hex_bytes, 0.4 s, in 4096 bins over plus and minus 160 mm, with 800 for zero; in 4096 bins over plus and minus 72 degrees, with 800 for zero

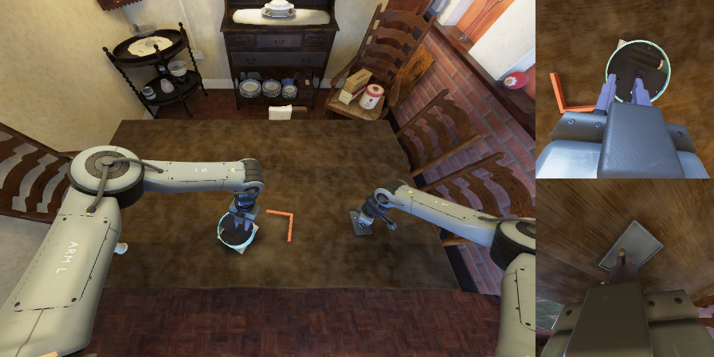R 434 824 224, 13 99 -1, 58 -7 81, 4. L -98 702 171, -15 94 -29, -93 -3 37, 30. Base. Head 0 62. Camera 878, 0 88 47, 100 0 0

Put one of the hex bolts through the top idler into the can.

B294CE6F17869E38A6FFF7215FA7CF81377D711AF9800800800800800
